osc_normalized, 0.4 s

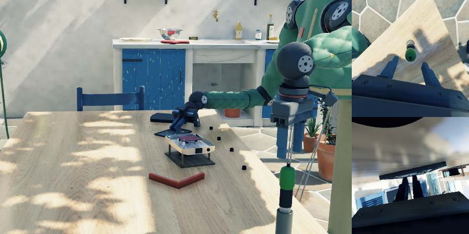R 667 -153 21, 62 63 -46, -72 70 0, 12. L 533 905 246, 0 0 -100, 77 63 0, 60. Camera 951 1983 593, -13 -96 -24, -99 13 2

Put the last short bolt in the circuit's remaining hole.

[0.024, 0.020, -0.024, 0.000, 0.000, 0.000, 0.79, -0.001, 0.001, 0.000, 0.000, 0.000, 0.000, -0.08]
